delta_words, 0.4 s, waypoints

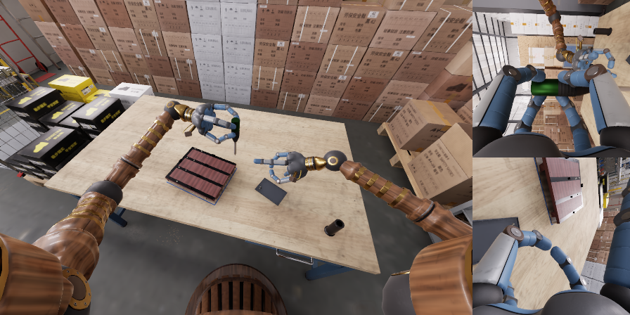R 164 680 492, -77 57 28, 5 -37 93, 4, tips 0 -12 162, 144 0 159, 0 11 163, -147 0 157. L -8 443 525, 93 1 -37, -28 68 -67, 38, tips 0 31 176, 30 2 177, -1 -28 176, -28 -2 176. Base. Head 0 50. Camera 834, 0 77 64, 100 0 0

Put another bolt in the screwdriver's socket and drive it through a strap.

R left 16 down 53 near 12 tipaway 1 ccw 12 tipright 29 open 5t500499500i502500498m500503500r501500500 L left 91 down 31 near 3 ccw 2 close 15t497479488i469480480m519531479r529520481 B500500500 E499501
